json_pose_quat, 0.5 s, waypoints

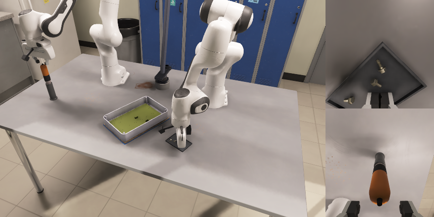R 387 -600 256, 0 0 -100, 0 -100 0, 55. L 469 282 15, 0 0 -100, -92 -38 0, 3. Camera 1345 541 880, -75 -30 -59, -37 93 -1
{"right": {"position": [0.387, -0.600, 0.256], "rotation": [0.001, -1.000, 0.002, 0.002], "gripper": 0.055}, "left": {"position": [0.469, 0.282, 0.015], "rotation": [0.001, -0.832, 0.555, 0.002], "gripper": 0.003}}

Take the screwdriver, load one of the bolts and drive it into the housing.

{"right": {"position": [0.386, -0.600, 0.217], "rotation": [0.001, -1.000, 0.002, 0.001]}, "left": {"gripper": 0.000}}
